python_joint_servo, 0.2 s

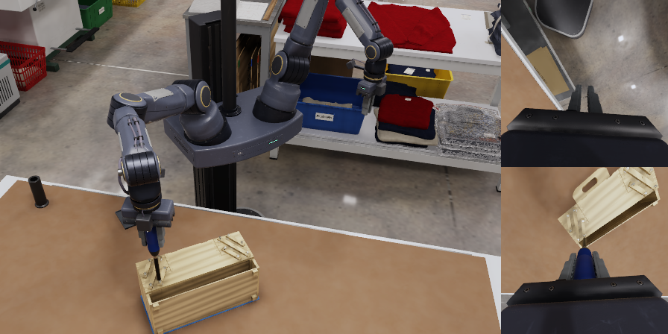R joints 51 54 68 42 -70 99 24, 533 -546 318, 0 1 -100, 62 79 0, 30. L joints -8 3 -23 116 -21 58 11, 345 329 313, 0 -1 -100, -26 97 -1, 11. Torso joints 593. Base. Camera 1339 -799 1186, -66 43 -62, 54 84 2
right.servo_j([0.886, 0.946, 1.182, 0.741, -1.220, 1.723, 0.410])
right.gripper.move(0.030)
left.servo_j([-0.139, 0.054, -0.398, 2.026, -0.370, 1.007, 0.196])
left.gripper.move(0.011)
torso.move(0.593)
base.move(0.000, 0.000, 0.000)

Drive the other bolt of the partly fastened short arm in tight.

right.servo_j([0.884, 0.945, 1.181, 0.739, -1.220, 1.724, 0.410])
right.gripper.move(0.000)
